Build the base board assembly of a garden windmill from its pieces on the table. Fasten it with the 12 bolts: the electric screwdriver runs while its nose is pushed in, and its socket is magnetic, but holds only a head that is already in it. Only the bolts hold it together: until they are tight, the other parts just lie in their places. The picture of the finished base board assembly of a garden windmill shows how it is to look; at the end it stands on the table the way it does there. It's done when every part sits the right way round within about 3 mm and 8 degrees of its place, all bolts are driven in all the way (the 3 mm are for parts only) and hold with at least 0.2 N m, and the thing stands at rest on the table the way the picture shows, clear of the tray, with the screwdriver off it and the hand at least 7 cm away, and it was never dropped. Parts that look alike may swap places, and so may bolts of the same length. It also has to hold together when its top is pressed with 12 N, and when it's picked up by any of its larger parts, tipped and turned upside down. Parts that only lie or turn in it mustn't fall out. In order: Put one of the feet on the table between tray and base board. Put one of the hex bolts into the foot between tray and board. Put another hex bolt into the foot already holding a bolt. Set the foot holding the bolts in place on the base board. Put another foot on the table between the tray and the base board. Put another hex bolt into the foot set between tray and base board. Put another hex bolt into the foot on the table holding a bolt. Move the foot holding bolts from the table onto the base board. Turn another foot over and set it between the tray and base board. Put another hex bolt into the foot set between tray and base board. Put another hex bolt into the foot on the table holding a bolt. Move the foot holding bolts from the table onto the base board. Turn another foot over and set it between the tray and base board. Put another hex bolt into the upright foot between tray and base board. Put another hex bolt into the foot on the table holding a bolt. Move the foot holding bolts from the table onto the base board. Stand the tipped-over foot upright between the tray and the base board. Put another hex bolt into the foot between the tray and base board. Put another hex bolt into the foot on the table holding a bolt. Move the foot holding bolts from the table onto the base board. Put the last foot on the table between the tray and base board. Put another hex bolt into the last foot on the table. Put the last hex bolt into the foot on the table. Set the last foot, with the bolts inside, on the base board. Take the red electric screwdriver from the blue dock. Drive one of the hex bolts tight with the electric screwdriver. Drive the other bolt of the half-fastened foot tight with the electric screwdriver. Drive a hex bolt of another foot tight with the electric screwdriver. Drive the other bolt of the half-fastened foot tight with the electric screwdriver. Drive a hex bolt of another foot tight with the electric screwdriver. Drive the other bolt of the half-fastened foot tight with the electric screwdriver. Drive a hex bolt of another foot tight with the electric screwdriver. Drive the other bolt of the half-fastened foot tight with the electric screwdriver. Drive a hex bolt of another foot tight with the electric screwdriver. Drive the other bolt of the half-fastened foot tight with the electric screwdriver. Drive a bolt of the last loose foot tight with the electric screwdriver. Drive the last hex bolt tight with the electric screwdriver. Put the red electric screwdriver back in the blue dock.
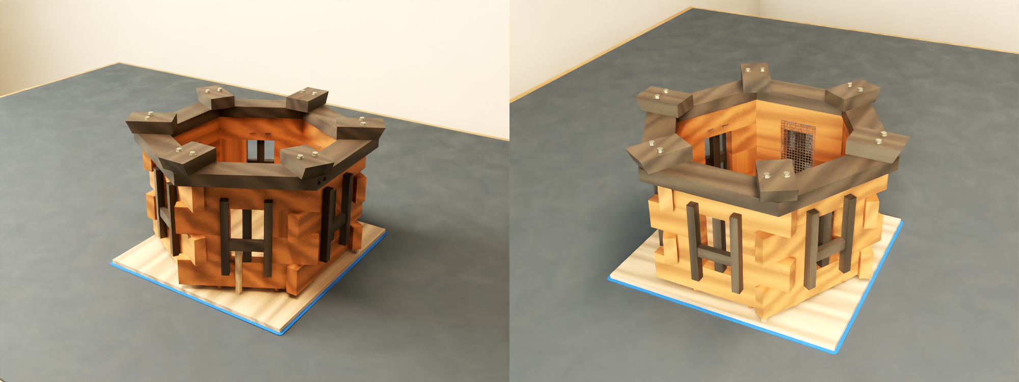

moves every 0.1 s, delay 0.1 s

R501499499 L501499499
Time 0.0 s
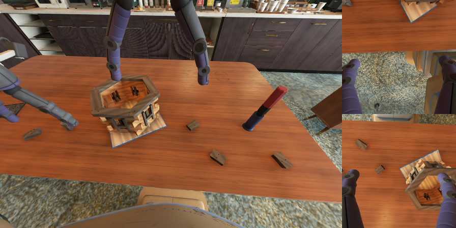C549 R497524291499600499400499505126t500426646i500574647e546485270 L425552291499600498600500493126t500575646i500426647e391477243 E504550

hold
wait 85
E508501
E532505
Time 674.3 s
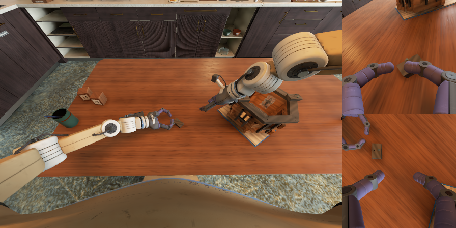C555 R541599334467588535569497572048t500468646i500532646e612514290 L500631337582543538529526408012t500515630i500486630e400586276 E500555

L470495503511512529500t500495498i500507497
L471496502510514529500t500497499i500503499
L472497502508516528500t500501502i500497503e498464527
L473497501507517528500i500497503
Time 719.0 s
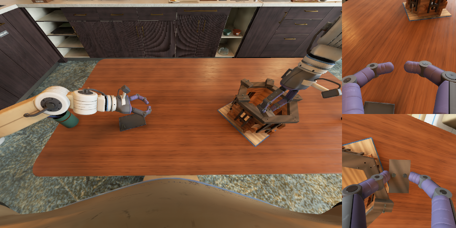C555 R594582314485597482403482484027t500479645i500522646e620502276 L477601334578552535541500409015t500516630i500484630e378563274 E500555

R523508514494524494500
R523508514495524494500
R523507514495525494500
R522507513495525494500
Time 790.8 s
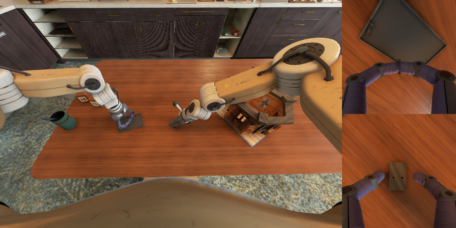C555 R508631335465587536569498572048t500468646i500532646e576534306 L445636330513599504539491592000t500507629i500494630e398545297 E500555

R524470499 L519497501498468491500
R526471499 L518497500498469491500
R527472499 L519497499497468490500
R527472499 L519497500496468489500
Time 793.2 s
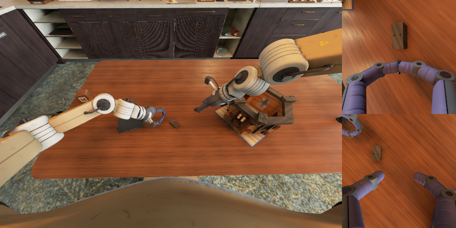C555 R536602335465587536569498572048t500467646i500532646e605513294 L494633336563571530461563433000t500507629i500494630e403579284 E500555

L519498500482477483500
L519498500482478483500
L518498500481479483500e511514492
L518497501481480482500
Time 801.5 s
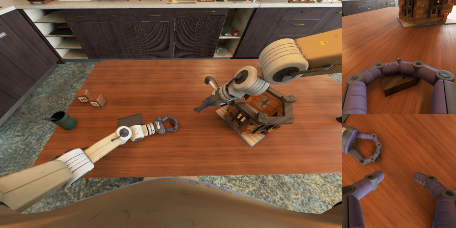C555 R536602335465587536569498572048t500467646i500532646e605513294 L510643337589520540541500409000t500507630i500493631e421600267 E500555

Lt500509500i500491500
hold
hold
hold
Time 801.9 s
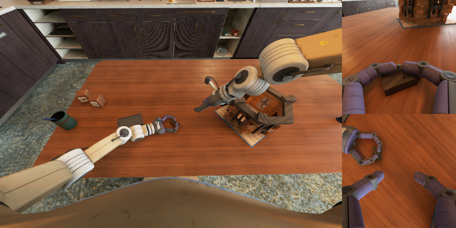C555 R536602335465587536569498572048t500467646i500532646e605513294 L510643337589520540541500409013t500515630i500486631e421600267 E500555

hold
hold
L497497498
L493493496
L490487495502500501500
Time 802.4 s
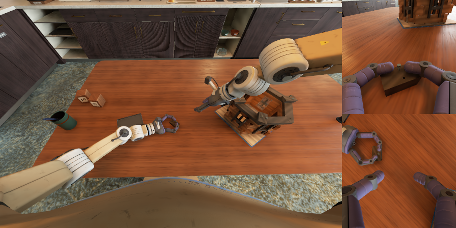C555 R536602335465587536569498572048t500467646i500532646e605513294 L509643337589520540541500409015t500516630i500484631e420600266 E500555

L488478495505501503500
L485476495509503508500
L484483497516505515500e473490504
L484492497521507519500
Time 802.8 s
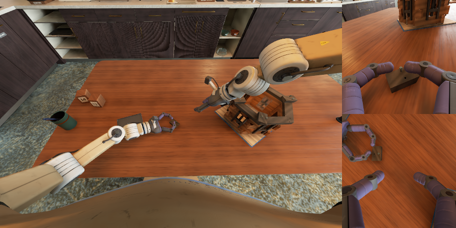C555 R536602335465587536569498572048t500467646i500532646e605513294 L504635336588524540538512408015t500516630i500484631e410598264 E500555

L483496498523509521500
L482497497523510521500i500501500
L482498497523511521500
L482498496522512521500
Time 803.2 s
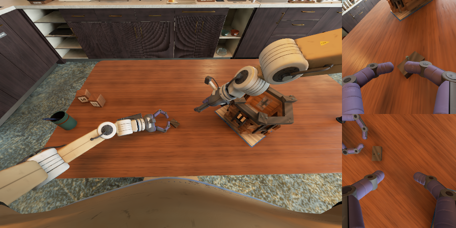C555 R536602335465587536569498572048t500467646i500532646e605513294 L497634335584537539518550415015t500516630i500485631e401593267 E500555

L482497497521513520500
L482497497521514520500t500499500
L482498497520515520500
L482497497520516520500
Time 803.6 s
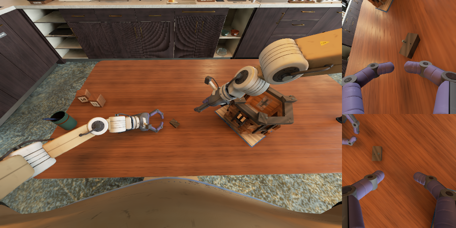C555 R536602335465587536569498572048t500467646i500532646e605513294 L489634334579549537484574435014t500515630i500485631e394586270 E500555

L482497498520517520500
L481498498520518520500i500501500
L483498497518518519500
L484497497517519519500
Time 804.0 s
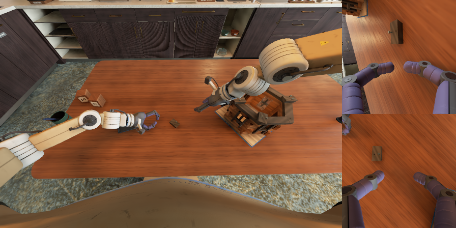C555 R536602335465587536569498572048t500467646i500532646e605513294 L481634333572560535450579466013t500515630i500486631e389579274 E500555

L483497497517520519500
L483497497516522519500t500499500
L482498497516522519500e496479514
L482497498515522518500
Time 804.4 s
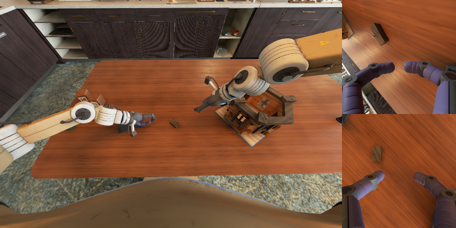C555 R536602335465587536569498572048t500467646i500532646e605513294 L474633332564571531425566503012t500515630i500486631e386571278 E500555

L482497497514524518500
L482497498513524517500i500501500
L483498498512525517500
L483498498511526517500
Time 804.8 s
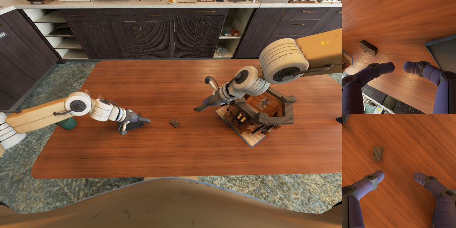C555 R536602335465587536569498572048t500467646i500532646e605513294 L467633331555580526419542541011t500514630i500487631e385564282 E500555

L483498498511526516500
L483498498510526516500t500499500
L483498498509527516500
L483498498508528515500
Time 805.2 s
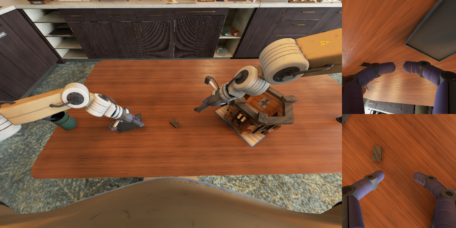C555 R536602335465587536569498572048t500467646i500532646e605513294 L459633330544587520435516574010t500514630i500487630e386558286 E500555

L483497498507529514500
L483497497507529514500i500501500
L484497497506529514500
L484498497505530514500
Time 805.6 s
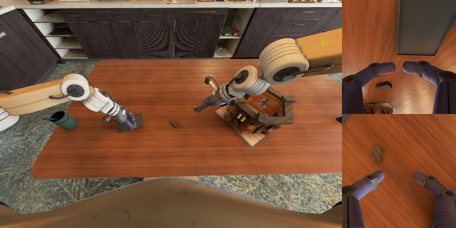C555 R536602335465587536569498572048t500467646i500532646e605513294 L451633329533593514469497595009t500513630i500487630e388553289 E500555

L484498497504530513500
L483498497502530513500t500499500
L482498497501531512500e511485511
L483498497501531512500
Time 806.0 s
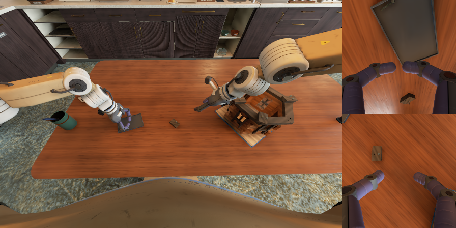C555 R536602335465587536569498572048t500467646i500532646e605513294 L444633328520598507513491599008t500513630i500488630e391548293 E500555

L484497498500531511500
L483497497499531511500i500501500e513486510
L483498498498530510500e514481511
L483499498497531510500
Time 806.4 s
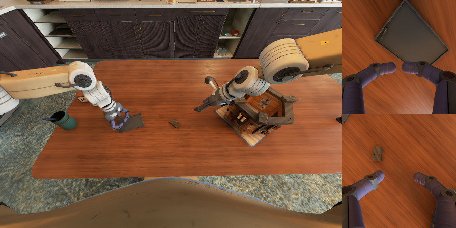C555 R536602335465587536569498572048t500467646i500532646e605513294 L436633327506600500556496583008t500512630i500488630e395541296 E500555

L485501497495531509500e518486510
L487503497495528508500t500499500e519488510
L487509498496523506500
L489514498497516504500
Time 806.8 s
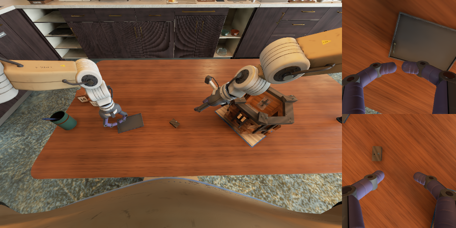C555 R536601335465587536569498572048t500467646i500532646e605512293 L429634326493600494584509553007t500512630i500489630e401537299 E500555

L494515498498507502500
L498512498
hold
L501500499
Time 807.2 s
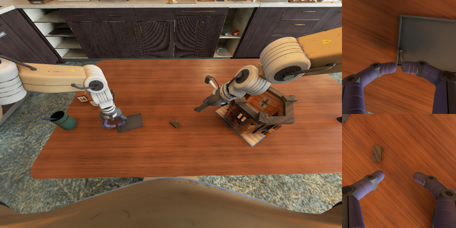C555 R536601335465587536569498572048t500467646i500532646e605512293 L426639326490599492589513544006t500511630i500489630e403539300 E500555

hold
L500499499
hold
hold
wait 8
